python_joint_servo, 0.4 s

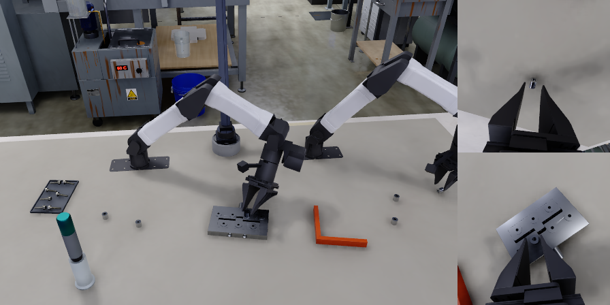R joints 66 50 67 72 127 -75, 359 36 39, 50 -35 -79, -59 -80 -2, 25. L joints -57 35 78 64 95 52, 301 631 33, -4 10 -99, -95 -33 0, 31. Camera 1211 -80 847, -81 6 -58, 8 100 -1
right.servo_j([1.150, 0.866, 1.168, 1.254, 2.216, -1.300])
right.gripper.move(0.025)
left.servo_j([-0.990, 0.612, 1.358, 1.109, 1.658, 0.910])
left.gripper.move(0.031)

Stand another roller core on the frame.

right.servo_j([1.136, 0.847, 1.120, 1.312, 2.203, -1.297])
left.servo_j([-0.991, 0.626, 1.397, 1.056, 1.658, 0.910])
